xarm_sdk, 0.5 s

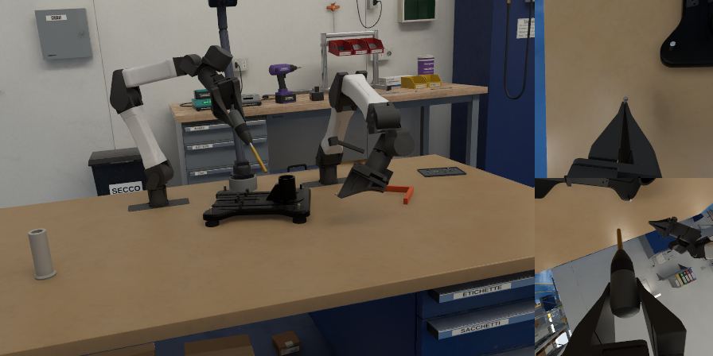R 285 -53 1044, 81 29 -50, -20 95 23, 38. L 500 173 857, 17 -60 -78, -82 36 -45, 1. Camera 1686 -300 1251, -94 22 -26, 24 97 -6
right.set_servo_cartesian([285.2, -53.1, 1043.9, 155.3, 56.6, 170.9])
right.set_gripper_position(425)
left.set_servo_cartesian([499.6, 173.4, 857.0, -149.9, -25.4, -127.7])
left.set_gripper_position(16)

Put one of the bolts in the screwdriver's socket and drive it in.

right.set_servo_cartesian([285.2, -53.0, 1043.9, 155.2, 56.6, 170.9])
right.set_gripper_position(312)
left.set_servo_cartesian([454.1, 75.5, 868.2, -150.0, -33.9, -133.8])
left.set_gripper_position(0)
